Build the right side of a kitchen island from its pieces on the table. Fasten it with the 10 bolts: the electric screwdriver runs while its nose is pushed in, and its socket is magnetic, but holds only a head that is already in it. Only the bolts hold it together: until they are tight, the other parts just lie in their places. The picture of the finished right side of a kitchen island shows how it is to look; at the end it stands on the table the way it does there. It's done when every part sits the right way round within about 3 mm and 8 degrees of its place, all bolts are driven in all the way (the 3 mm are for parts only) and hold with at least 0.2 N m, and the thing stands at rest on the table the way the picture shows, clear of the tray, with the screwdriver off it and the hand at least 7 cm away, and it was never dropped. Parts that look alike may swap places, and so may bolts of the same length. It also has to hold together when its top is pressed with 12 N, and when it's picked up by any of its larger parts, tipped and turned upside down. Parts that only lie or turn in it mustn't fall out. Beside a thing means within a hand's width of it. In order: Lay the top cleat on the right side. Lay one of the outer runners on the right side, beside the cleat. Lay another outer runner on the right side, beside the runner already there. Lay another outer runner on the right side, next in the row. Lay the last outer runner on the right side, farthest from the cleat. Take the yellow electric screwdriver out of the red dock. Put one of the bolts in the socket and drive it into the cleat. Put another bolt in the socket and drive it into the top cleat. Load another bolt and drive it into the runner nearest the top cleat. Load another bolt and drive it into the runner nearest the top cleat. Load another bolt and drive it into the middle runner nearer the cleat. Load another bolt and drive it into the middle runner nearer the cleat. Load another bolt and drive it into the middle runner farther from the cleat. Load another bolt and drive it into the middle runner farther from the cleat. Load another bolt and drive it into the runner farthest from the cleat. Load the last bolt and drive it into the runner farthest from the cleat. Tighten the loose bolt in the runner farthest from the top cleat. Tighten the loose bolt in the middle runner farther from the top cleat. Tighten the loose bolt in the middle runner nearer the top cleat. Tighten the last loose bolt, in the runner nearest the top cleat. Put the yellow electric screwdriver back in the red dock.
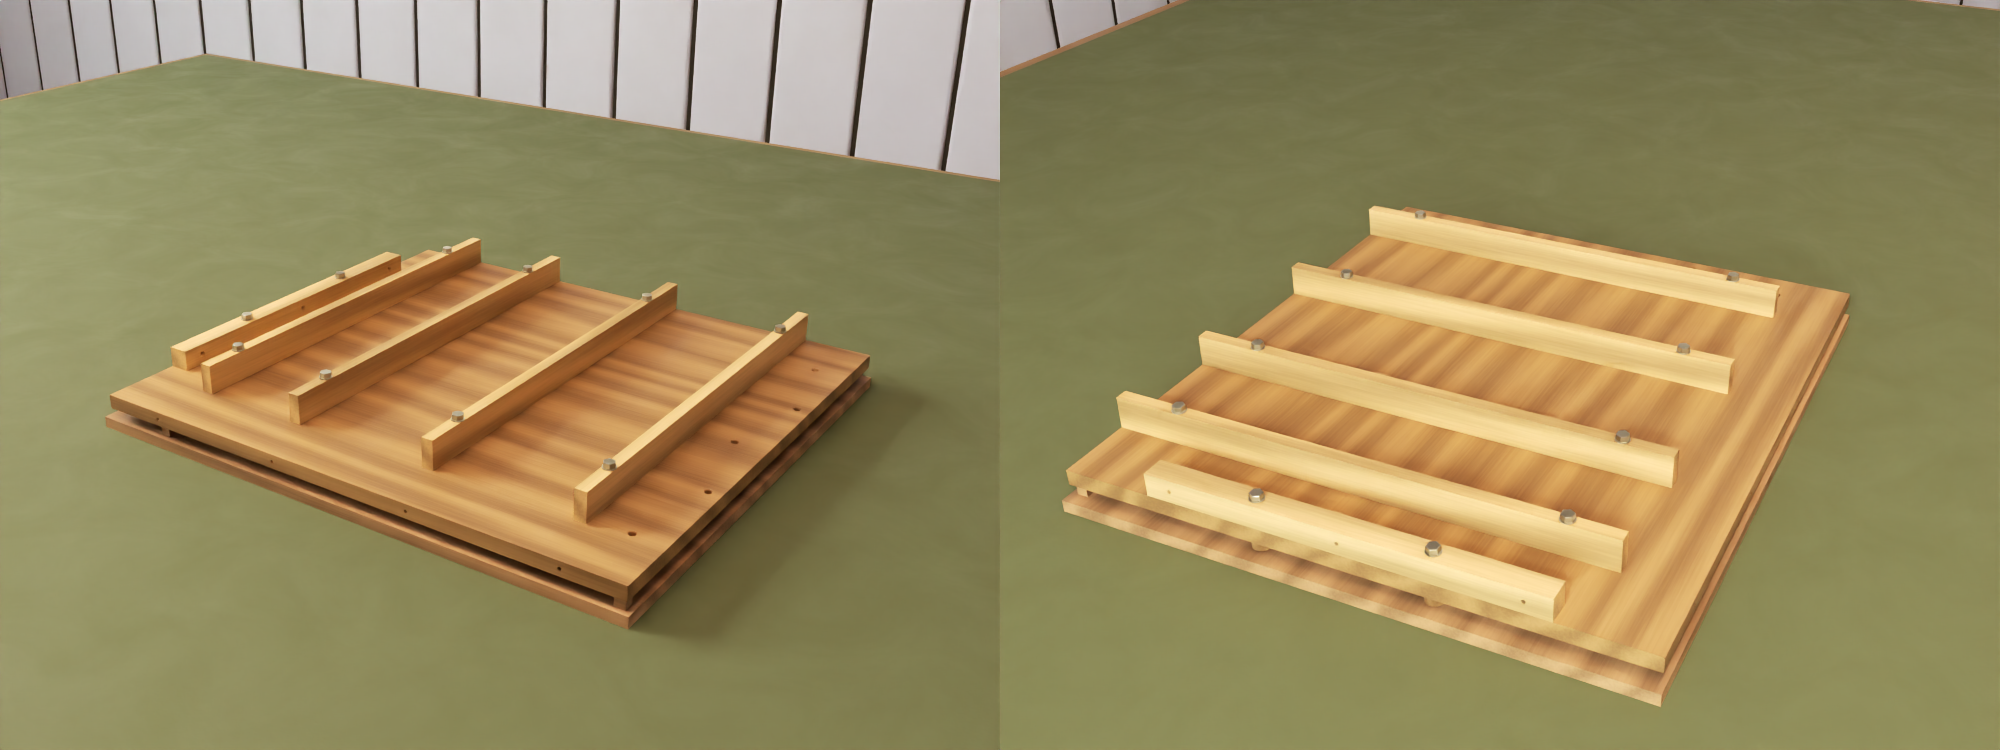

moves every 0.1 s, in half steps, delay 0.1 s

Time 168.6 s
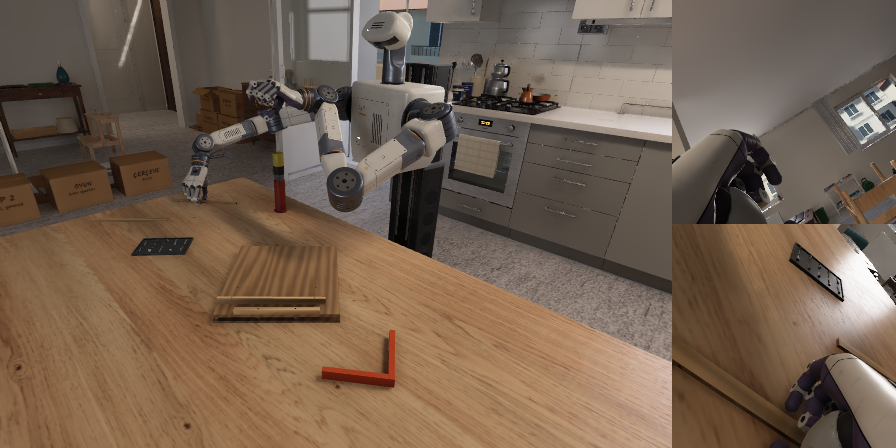C525 R377642591499600499489499401013t517527606i517567607m506544574r490540566l479539560e439577665 L443545535424550459541586529020t517478607i517429607m506456574r490460566l478461559e509592498

Rt501510496i501491496
Rt501509497i501492497m500500497r500500497l501500497
Rt501507498i501494498m500500497r500500497l501501497
Rm500500497
R502506501t501507498i501493498m500500497r500500497l500500498
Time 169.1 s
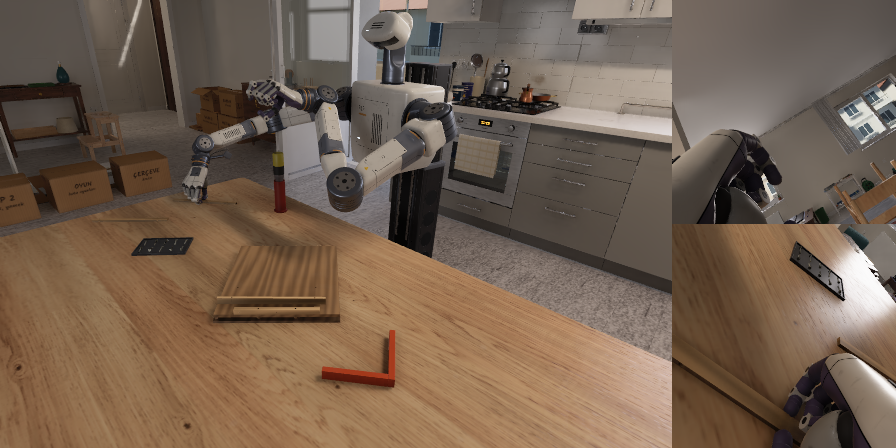C525 R377642591499600499489499401004t518534604i518562605m506544570r490540562l480540555e439578665 L443545535424550459541586529020t517478607i517429607m506456574r490460566l478461559e509592498

Rt501508498i502491498m500500497r500500497l500500498
Rt501508497m500500497l500500498
Rm500500497r500501497
R502510501501500498500t501509496i501490496m500500497l500501499
Rm500501498
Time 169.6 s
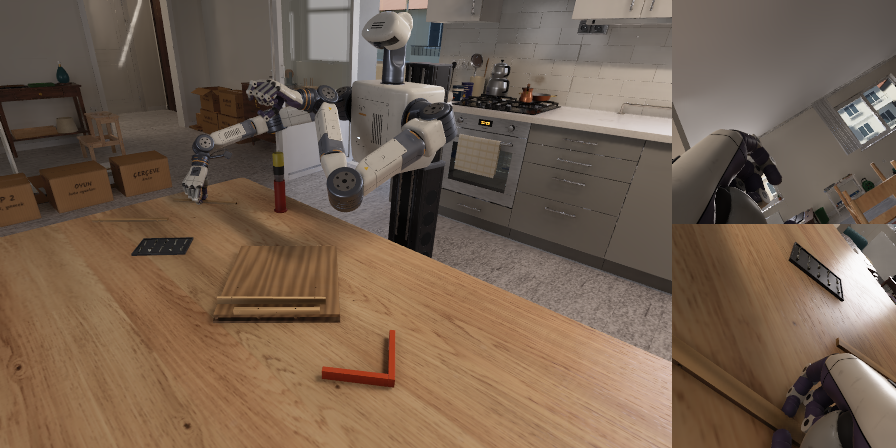C525 R377642591499600499489499401003t518534605i519561607m506544565r490540558l479540552e439578666 L443545535424550459541586529020t517478607i517429607m506456574r490460566l478461559e509592498

Rm500501498r500501499l500501499
Rt501510496m500501499
Rr499501499l500501499
Rr499501499
hold
Rr500501499
hold
Rr500501500
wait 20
Rt501509496
hold
hold
hold
hold
hold
hold
hold
hold
hold
Li500499501
Lt500502504i499496506m500500504
Lt500510513i500486515m499495523
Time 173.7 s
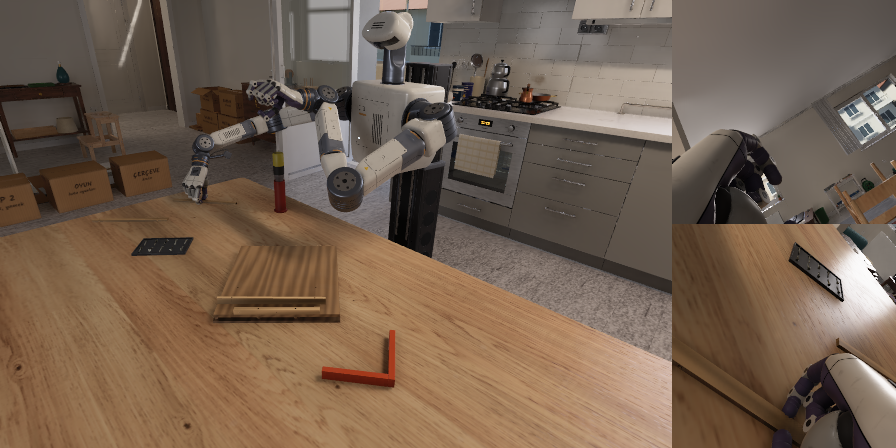C525 R377642591499600499489499401004t518534605i518561607m506545563r490543556l478542551e439578665 L443545535424550459541586529022t517478607i517427609m506456575r490460566l478461559e509592498

Lt500523517i503474516m498472544
Lt499530512i506473510m497449544
Lt500523504i506482502m499451528
Lt498511499i504493499m503462507
Ri501490495 Lt499505498i502498499m503481500
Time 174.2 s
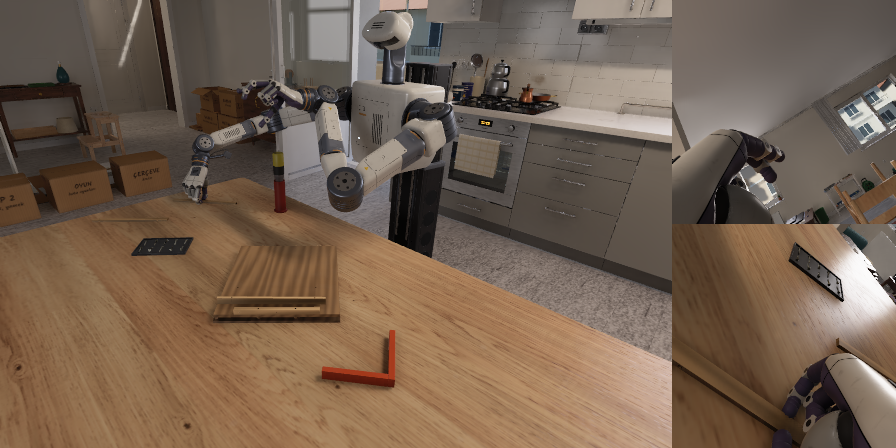C525 R377642591499600499489499401004t518534605i518561607m506545563r490543556l478542551e439578665 L443545535424550459541586529095t517510624i522397625m504403626r490460566l478461559e509592498

Lt499502499
Ri502490495
hold
R499506502 L496500494502500496500t500484502i501507500m500510500
R501498503 L495500478506504487500t500482502i501509500m500513501
R501484503 L493498457509506476500t499484501m500512500
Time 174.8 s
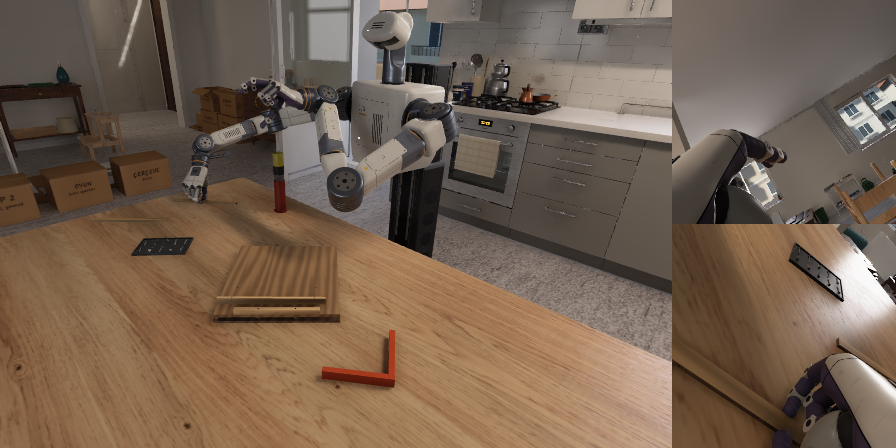C525 R377642591499600499489499401004t518534605i518561607m506545563r490543556l478542551e439578666 L443545534425551459543586529089t516504624i524402626m506399625r490460566l478461559e509592497

R500460500 L494494438514508465500t499488500i500508499m500512500
R505438489502506496500 L493490424519508458500t500488500i500510500m500512500e498468475
R517430468503520488500 L492490417525506454500t500485500i500511500m500512500e500446458
R529432443503534479500 L491492414528502454500t500488500i500512500m500512500e503428446
R538442423504544473500 L491494414530496454500t500491500i500511500m500512500e508422444
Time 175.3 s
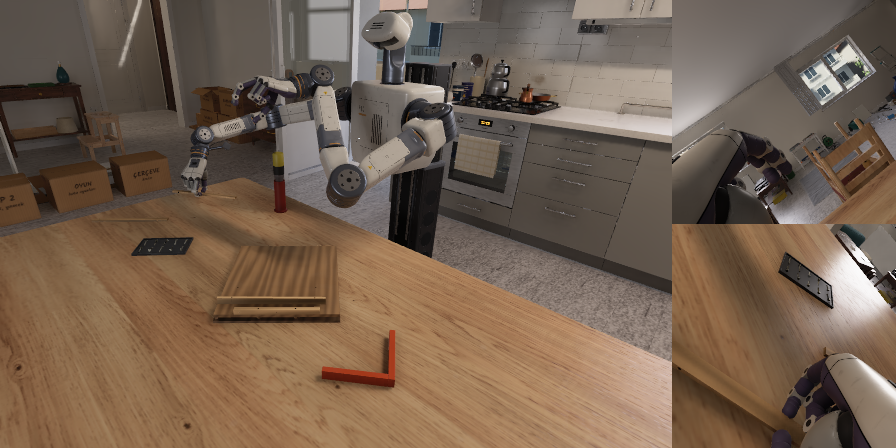C525 R379630587504600500482501402004t518534606i518561607m506545563r490543556l478542551e438573666 L442545519443578473568563538049t515482625i524418626m506418625r490460566l478461559e509583489

R543448416504548471500 L491494414533490458500t500497500i500512500m500512500e511422448
R546450415505550469500 L491494419535484463500t500498500i500506500m500505500e512424455
R548450416505550469500 L491496425535476468500t500497500i500506500m500505500e510430465
R549448413505552469500 L490498431535470472500t500496499i500502499m500502499r500500499e515426467
R549450413505550469500 L491500439532464478500t501492498i499505499m500505499r500500498l501499498e521422464
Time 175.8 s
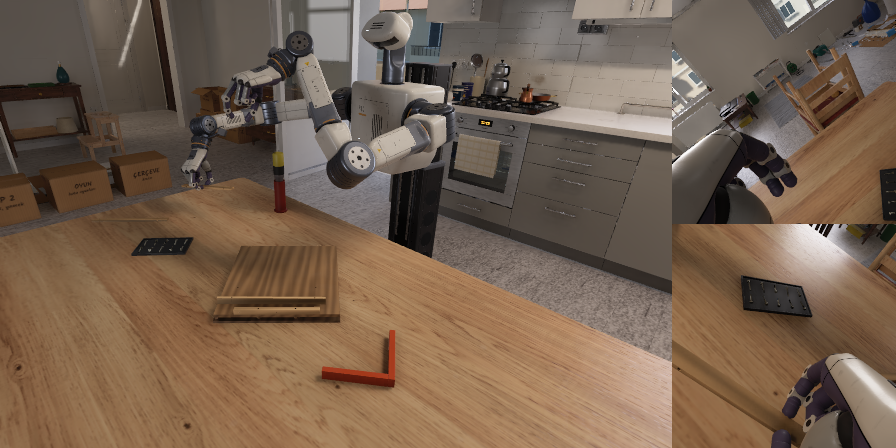C525 R391618568528596498447514416004t518534606i518560607m506545563r490543556l478542551e433569658 L440544500473596493577525559029t515475625i524431626m506431626r490460566l478461559e512565479

R550450411505550469500e479482442 L494498442530458483500t501487497i499506498m500506498r500500497l501499497e528418464
R550456415505550469500 L498500448528456487500i499506499r500500497e526424472
R548448414504552469500e482478439 L495494454527454490500t499505502i500498501m500498501r500500502l500500502e523424480
R548454421505552469500 L498500462526454492500r500500502l500500502e519434487
R548456421506550468500 L497502463524452491500t499509502i501496501e515440496
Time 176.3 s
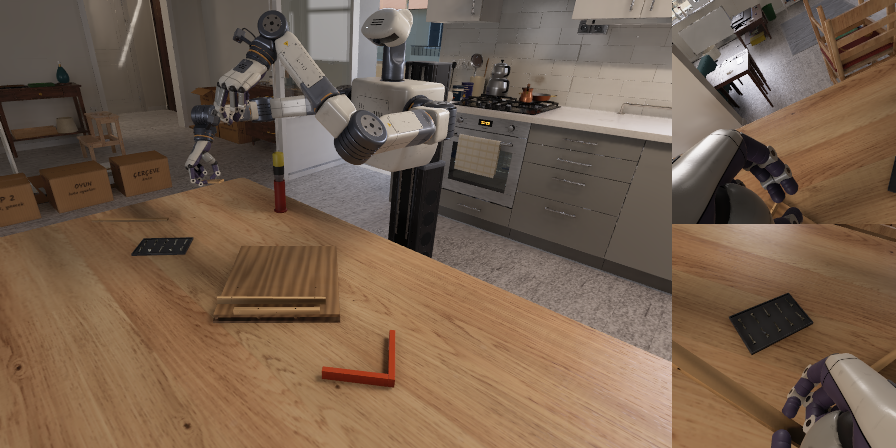C525 R404606547548586485423533445004t518534606i518560607m506545563r490543556l478542551e428565643 L440544488485598511552499585017t515467623i523436625m506435624r490460565l479461558e517547473

R545448417505550469500 L494496464524452491500r500500501l500500501e510438502
R549450417504550469500 L497500463523450493500e509444504
R552448416505550469500 L501498465523450493500e507448508
R551452418505550469500 L501498465523452493500e506452511
R551452418505550469500 L499498464524454491500e501454516
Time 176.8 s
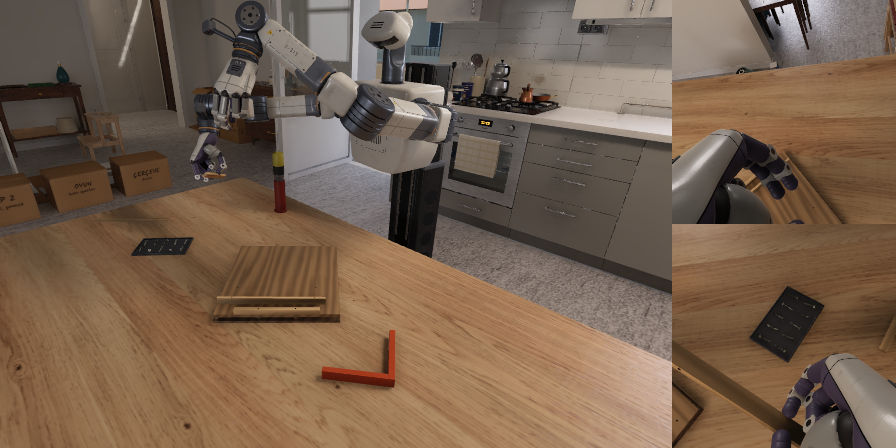C525 R416593526559573466420556480004t518534606i518560607m506545563r490543556l478542551e427560626 L439544480484596525514477596025t515473624i524433625m506433625r490460566l479461559e519534474

R550454420505552469500 L499500464523452493500e498458519
R550452420505552469500 L498500466523452493500e494460523
R550452420505552469500 L500502467523452493500e488464530
R550448420504550469500 L498504466524452491500e484468534
R554450417504550469500 L496512470524452491500e479476536
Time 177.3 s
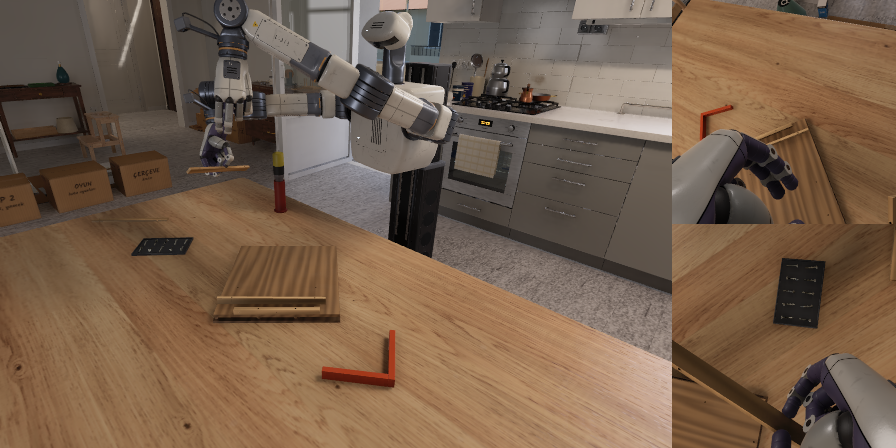C525 R428581506557560444436575515004t518534606i518560607m506545563r490543556l478542551e429554607 L439544472478591536474459588025t515473624i524433625m506433625r490460566l479461559e517525481

R553450419504548471500 L492524483520458494500
R555456420504548471500 L487544500513470495500
R551458429504544473500 L483556514508484497500e488524501
R539468443503534479500 L481552518
R523478464502522486500 L486536516
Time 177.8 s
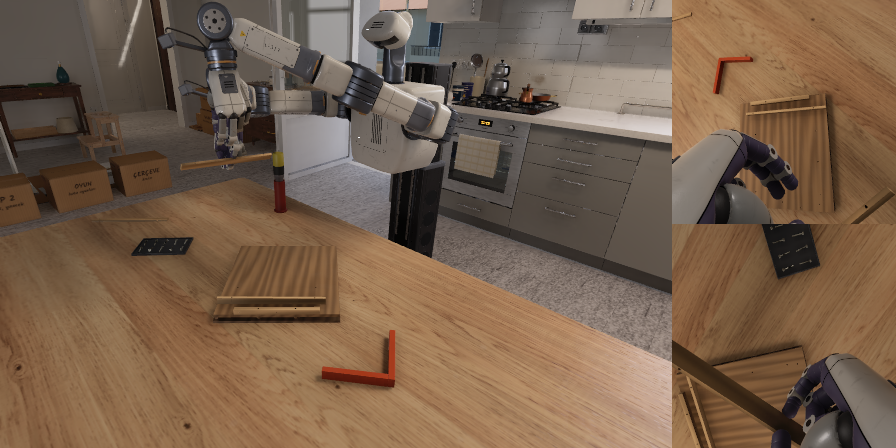C525 R441570487545550426466586537004t518534606i518560607m506545563r490543556l478542551e436548590 L436552471472587541451450572025t515473624i524433625m506433625r490460566l479461559e513527484

R509488485501512494500 L493518510
hold
hold
R500500500
hold
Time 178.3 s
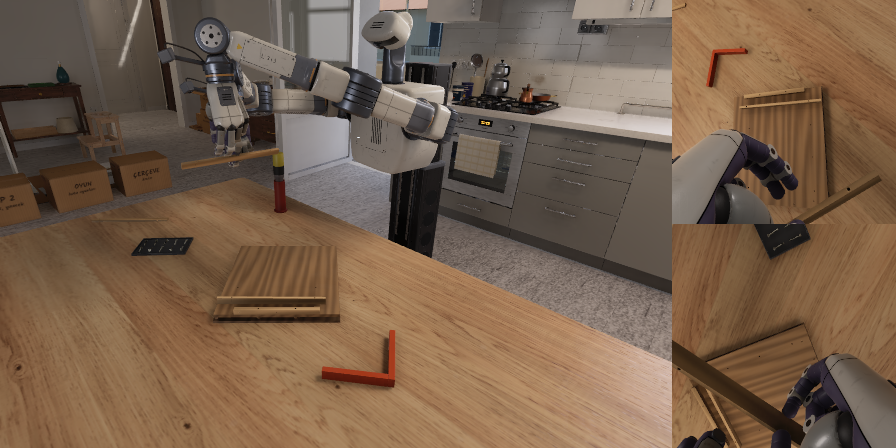C525 R443568484542549423472587540004t518534606i518560607m506545563r490543556l478542551e437547588 L434556472472587541451450572025t515473624i524433625m506433625r490460566l479461559e513528483

hold
hold
hold
hold
hold
hold
hold
hold
hold
hold
hold
L500500500500498500500
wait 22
L501504503
L498516510500502500500
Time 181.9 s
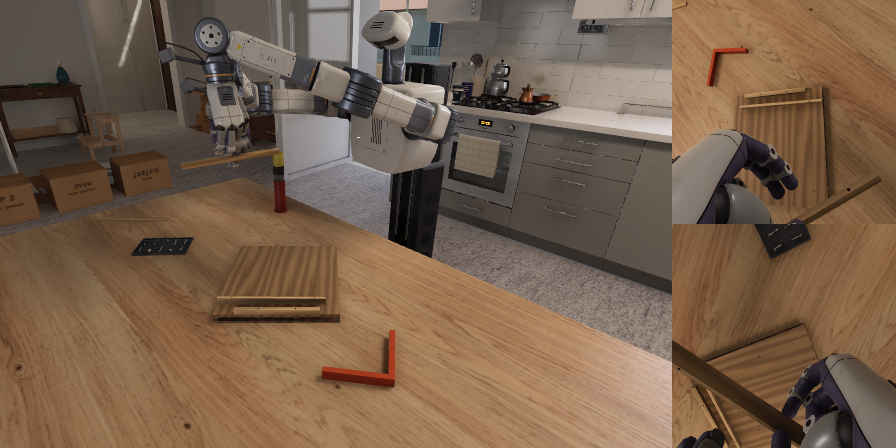C525 R443568484542549423472587540004t518534606i518560607m506545563r490543556l478542551e437547588 L434556472471587541451450571025t515473624i524433625m506433625r490460566l479461559e513528483

L496530518501504498500
L494540523e504512491
L494542522503502499500
L494534517
L495522511
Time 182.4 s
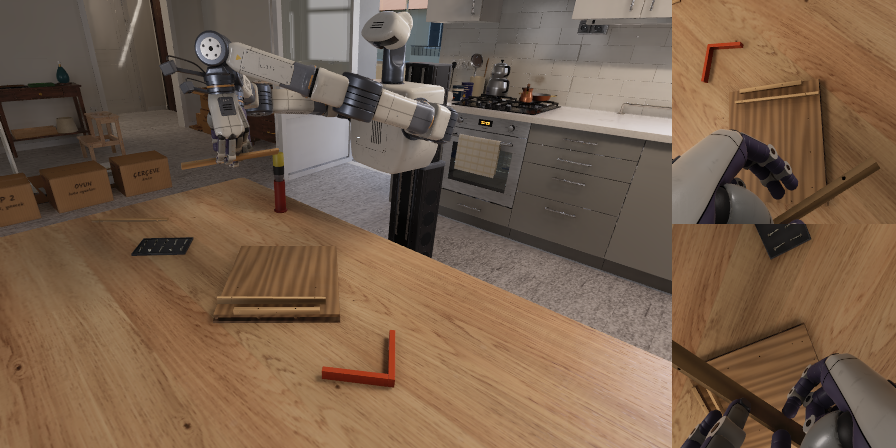C525 R443568484542549423472587540004t518534606i518560607m506545563r490543556l478542551e437547588 L433563477473587542452450572025t515473624i524433625m506433625r490460566l479461559e514531481

L496508505500500500500
hold
hold
hold
Lt500494500i500505500m500505500
hold
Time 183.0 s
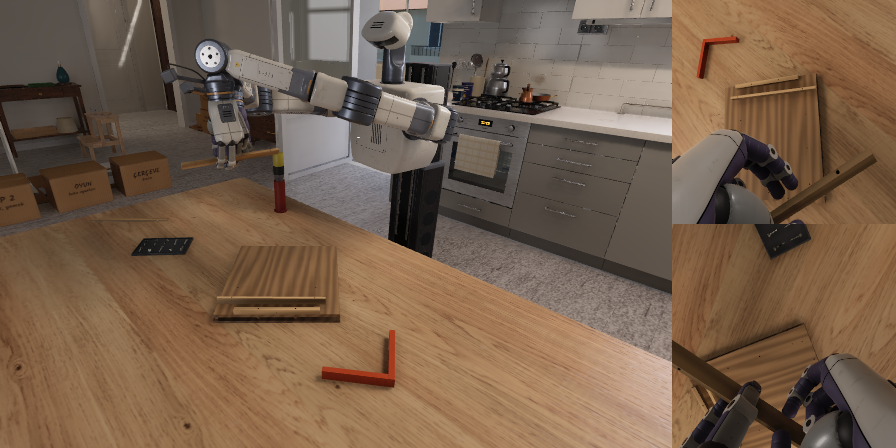C525 R443568484542549423472587540004t518534606i518560607m506545563r490543556l478542551e437547588 L433565478473586542452450572025t515473624i524433625m506433625r490460566l479461559e513532481

Li500505500m500505500
Lt500495500i500505500m500505500
Lt500496500i500505500m500505500
Lt500496500i500505500m500505500
Lt500495500i500506500m500505500
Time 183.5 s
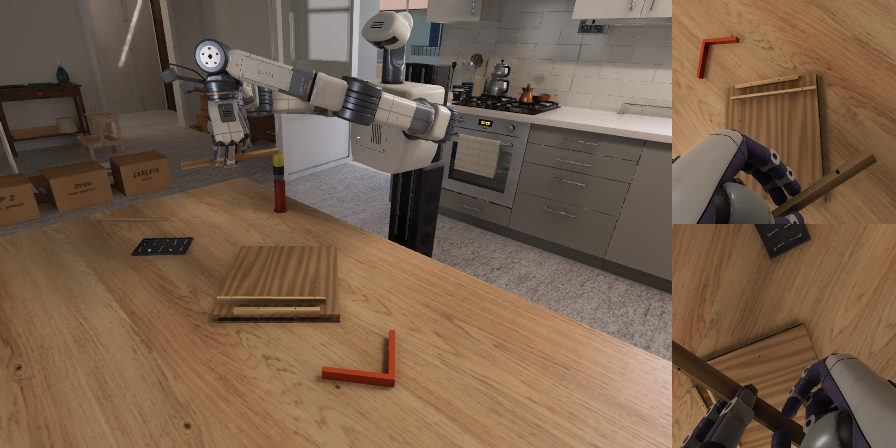C525 R443568484542549423472587540004t518534606i518560607m506545563r490543556l478542551e437547588 L433565478473586542452450572008t515465624i524442626m506441625r490460566l479461559e513532481

Lt500495500i500505500m500505500
Lt500500499i500506500m500506500
Lt501495498i499502499m500502499r500500499
Lt501489496i498504498m499503497r500500498l500500498
Lt502483494i498504497m499504496r500500497
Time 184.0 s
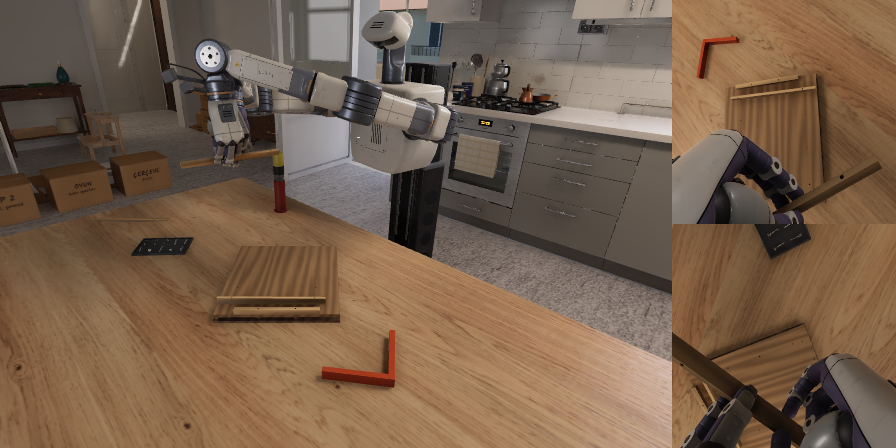C525 R443568484542549423472587540004t518534606i518560607m506545563r490543556l478542551e437547588 L433565478473586542452450572003t515464625i524446626m507446626r490460566l479461559e513532481

Lt502486495r500500497l501500497
Li499506497m500506497r500500497
Lt501488496i499507497r500500497l501500498
Lr500500497l500500498
Rt500510495 Lr500500497l500500498
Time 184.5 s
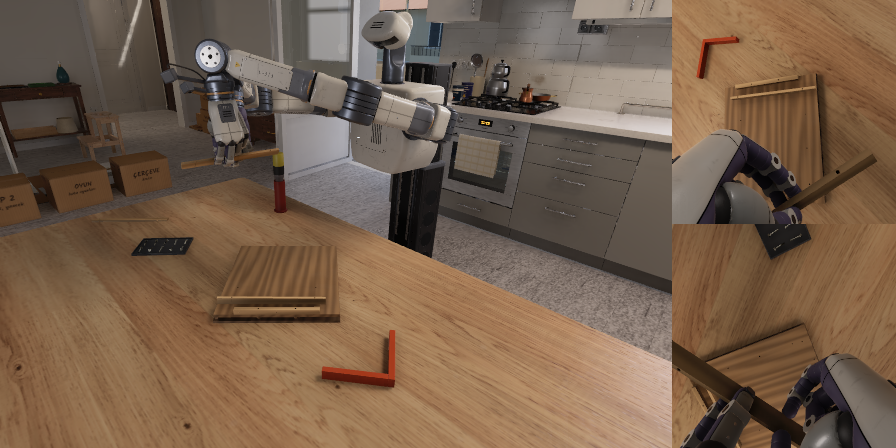C525 R443568483542549423472587540004t518534606i518560607m506545563r490543556l478542551e437547588 L433565478473586542452450572002t515462624i524445625m506445625r490460561l480461556e513532481

Ll500500498
Lr500499497l500499498
Ll500499498
hold
Lr500499499l500499499
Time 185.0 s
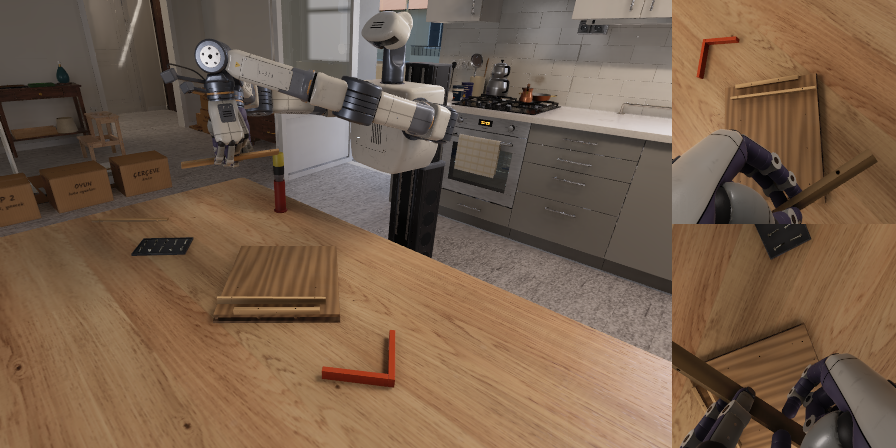C525 R443568483542549423472587540004t518534606i518560607m506545563r490543556l478542551e437547588 L433565478473586542452450572002t515462624i524445625m507445625r490459557l479459551e513532481

hold
Lr499499499l500499499
Lr499499499
hold
Lr500498499
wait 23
Rt500507497i501493497
Rt500502499i500498499
Rt500499500i500501500
Rt500496500i500504500 Lt502488496
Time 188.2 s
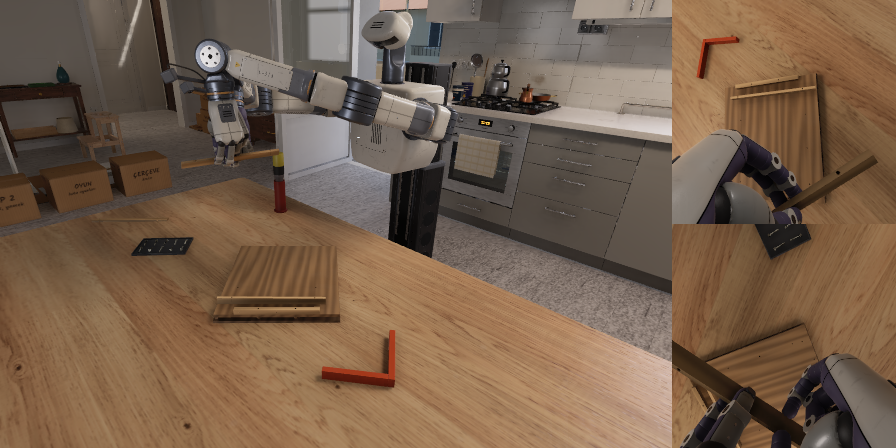C525 R443568483542549423472587540004t518533606i518561607m506545563r490543556l478542551e437547588 L433565478473586542452450572002t515462624i524445625m507445625r490457556l478458551e513532481

Rt500494501i500506500m500500501
Rt499489502i499510500m500499505r500500503l500499501 Li498506498
Rm500500506r500499504l500498505
Rt499495500m500500506r500498507l500499504
Ri499501501m500500506l501499506
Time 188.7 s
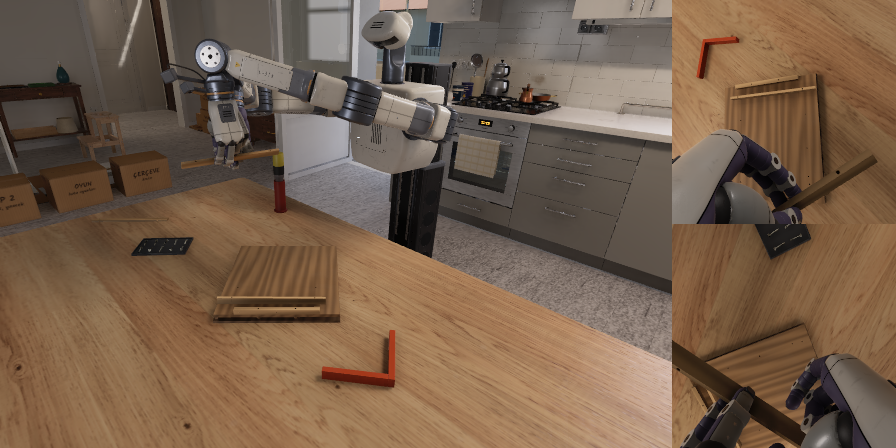C525 R443568484542549423472587540021t517522608i517571607m506544569r490542560l478540554e437547588 L433565478473586542452450572002t515462624i524445625m507445625r490457556l478458551e513532481

Rt500500499m500499505r500500503
Rr500500502l500499504
Rm500500502r500500502 Lt501488496
R498498504r500499502
R489488519
R478474538 L503504499498502499500
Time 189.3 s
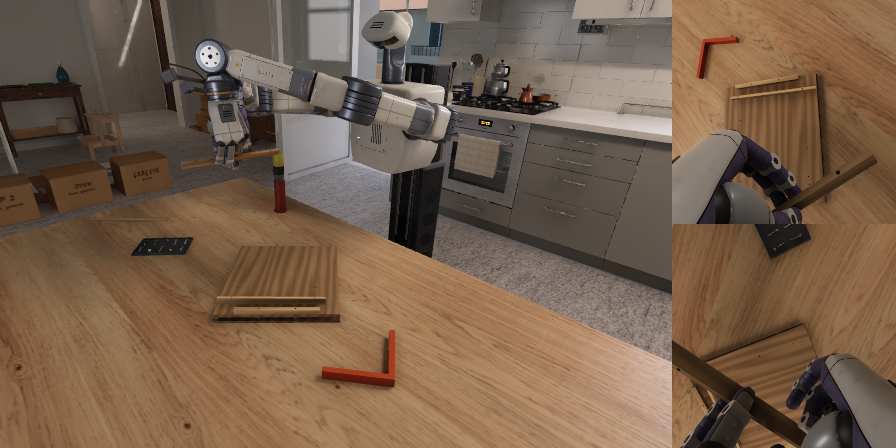C525 R442568484542549423472587540020t517522607i517571608m506544574r490541565l478539559e436547589 L433565478473586542452450572002t515462624i524445625m507445625r490457556l478458551e513532481

R466464564l501500500e477484553 L510520498495506497500
R464462578 L519542493488512497500e522512473
R466464588 L528568487482520496500
R471468581 L537580482477524494500
R479478565 L542594482475528493500
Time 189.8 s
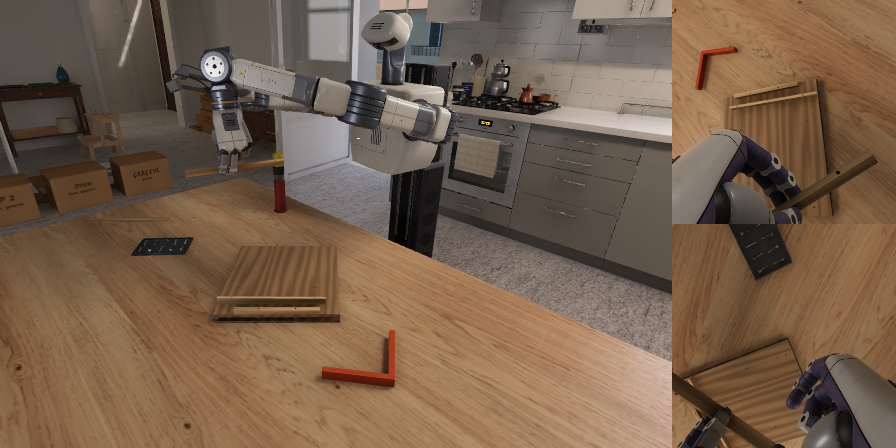C525 R435559500541549423472587540020t517522607i517571608m506544574r490540566l479539559e430545604 L437574476479590537458457580002t515462624i524445625m507445625r490457556l478458551e519536474

R483486545 L542592482473528492500
R491494524 L543592483473530492500e536526466
L545590483473528492500
L547592484475528493500
L545592483475528493500
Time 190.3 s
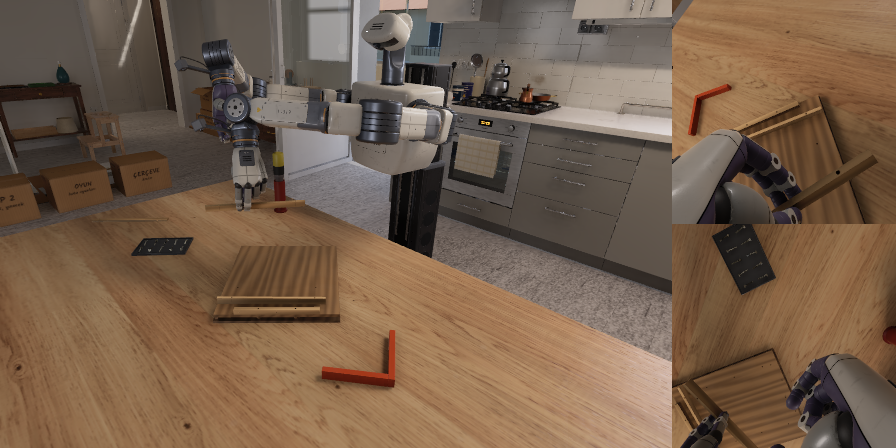C525 R432557509542549423472587540020t517522607i517571608m506544574r490540566l479539559e429545609 L448597471491598519477479595002t515462624i524445625m507445625r490457556l478458551e528543466

L543590483475528493500e526526477
L541582484477526492500
L532566488483520494500
L521548492488514497500
L509522495494506499500
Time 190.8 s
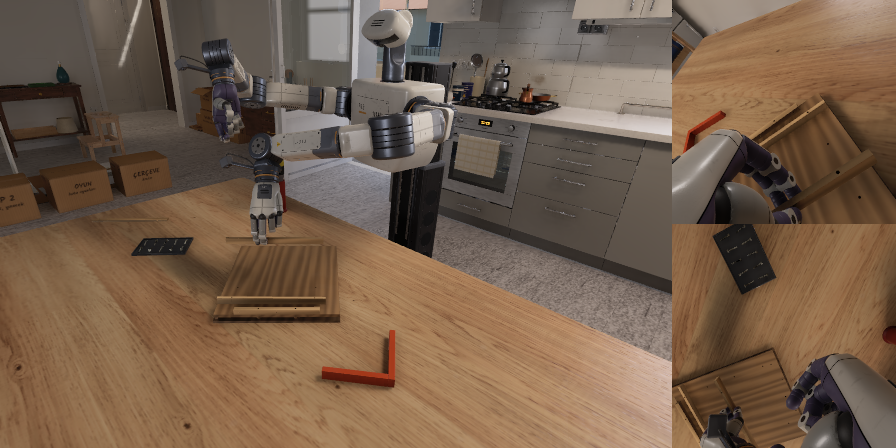C525 R432557508542549423472587540020t517522607i517571608m506544574r490540566l479539559e429544610 L457616467499600502496498600002t515462624i524445625m507445625r490457556l478458551e533549461

hold
hold
hold
hold
hold
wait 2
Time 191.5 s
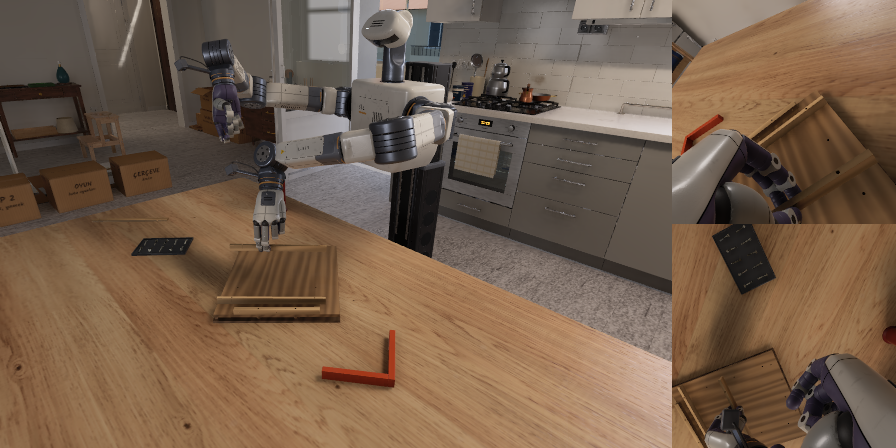C525 R432557508542549423472587540020t517522607i517571608m506544574r490540566l479539559e429544610 L458618466499600500498500600002t515462624i524445625m507445625r490457556l478458551e533549461

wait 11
L500504491498500499500
L498510475
L498518453
L500526429498498499500
L500534419
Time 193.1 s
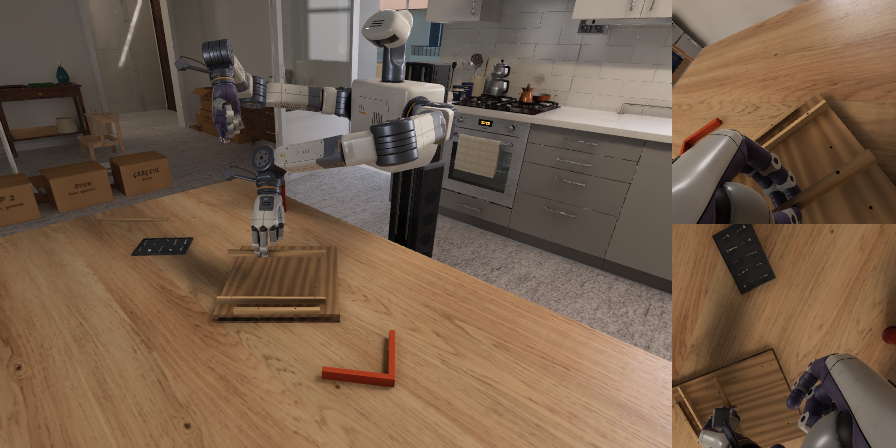C525 R432557508542549423472587540020t517522607i517571608m506544574r490540566l479539559e429544610 L458621458500600499498501600002t515462624i524445625m507445625r490457556l478458551e534551461

L500542425497498501500
L497546444497498501500
L497542468t501488496e495516502
Re500500500 L498532486
L500516496e497504503
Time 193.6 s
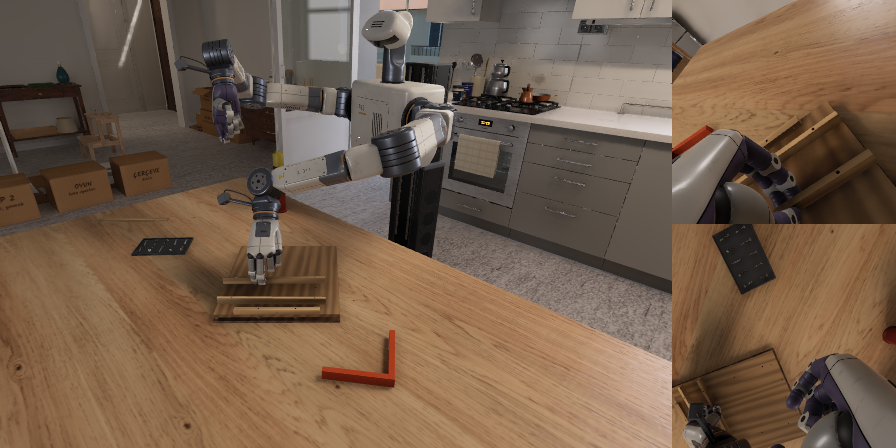C525 R432557508542549423472587540020t517522607i517571608m506544574r490540566l479539559e429545609 L457631446500600498496502600002t515462624i524445625m507445625r490457556l478458551e534556460

Re499492502 L500504500
Le503506499
hold
hold
hold
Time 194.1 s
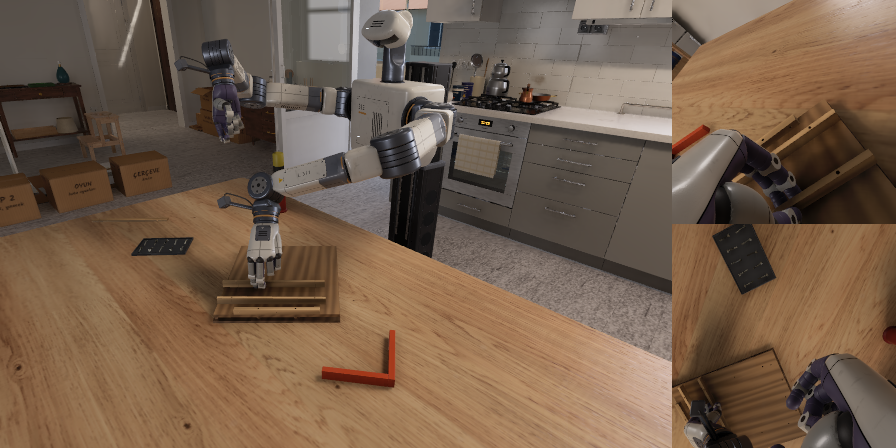C525 R432557508542549423472587540020t517522607i517571608m506544574r490540566l479539559e429544610 L457631446500600498496502600002t515462624i524445625m507445625r490457556l478458551e534556460

R502500501
Lm499507497
hold
L500502500
L500502500m500506497
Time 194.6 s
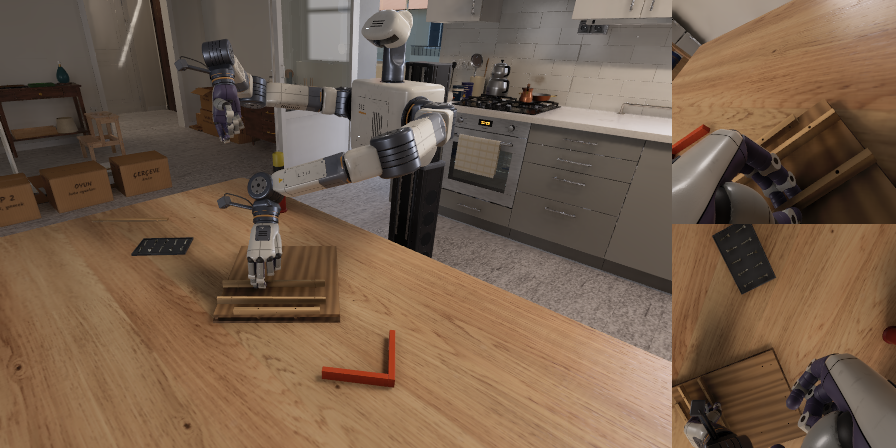C525 R432557508542549423472587540020t517522607i517571608m506544574r490540566l479539559e429544610 L457632446500600498496502600002t515462624i524445625m506445625r490457556l478458551e534556460

L500504500
Li499506498
hold
L500502500
hold
hold
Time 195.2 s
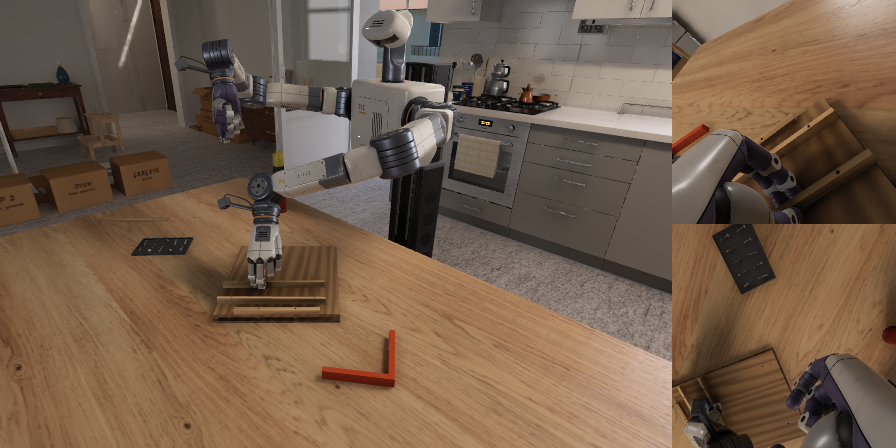C525 R432557508542549423472587540020t517522607i517571608m506544574r490540566l479539559e429544610 L457632446500600498496502600002t515462624i524445625m507445625r490457556l478458551e534557460

hold
hold
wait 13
Le515548496
hold
hold
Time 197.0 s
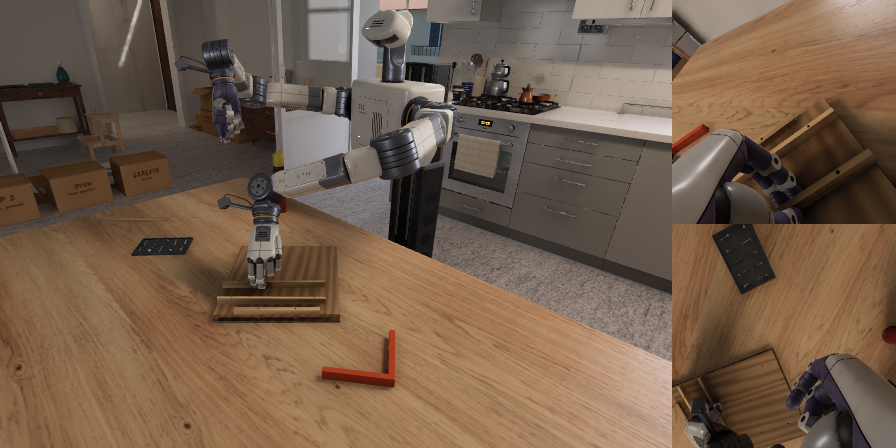C525 R432557509542549423472587540020t517522607i517571608m506544574r490540566l479539559e429544610 L457632447500600498496502600002t515462624i524445625m507445625r490457556l478458551e536562460

L501502498
hold
hold
hold
hold
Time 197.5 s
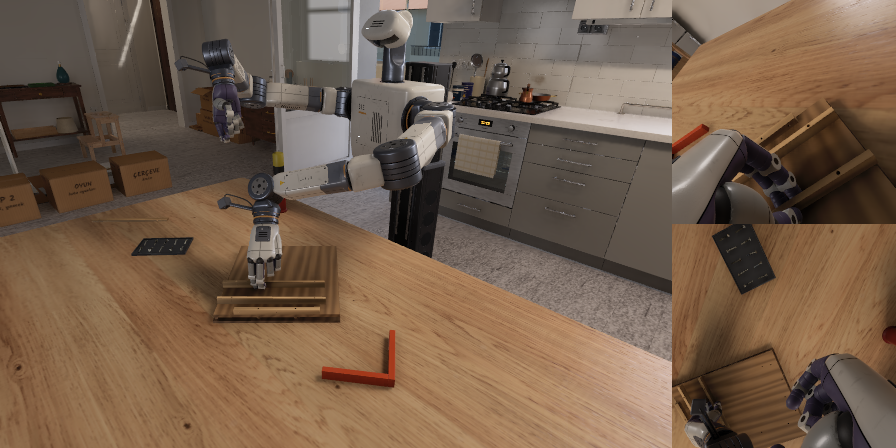C525 R432557508542549423472587540020t517522607i517571608m506544574r490540566l479539559e429544610 L457632446500600498496502600002t515462624i524445625m507445625r490457556l478458551e536563460

Lt500491497i499505498m499505498
Lt500493498i499504499m499504499
Lt500494499i499503499m499503499
Lt500495499r500500501l500500501
Lt500498500i500501500m500501500
